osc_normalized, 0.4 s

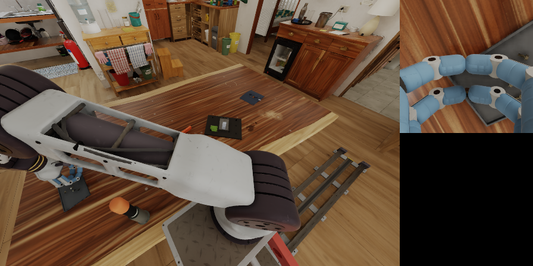R 791 471 788, 6 -20 -98, -90 41 -14, 0, tips 18 -7 129, 18 6 129, -18 9 131, -18 -9 131. Base. Head -34 50. Camera 277 147 1373, 53 -36 -77, -56 -83 0

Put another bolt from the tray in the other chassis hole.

[-0.085, -0.275, 0.240, -0.006, 0.133, -0.192, 1.00, 0.000, 0.000, 0.000, 0.000, 0.000, 0.000, 0.000, 0.000, 0.000, 0.000, 0.000, 0.000, 0.000, 0.000, 0.000, 0.000, 0.000]
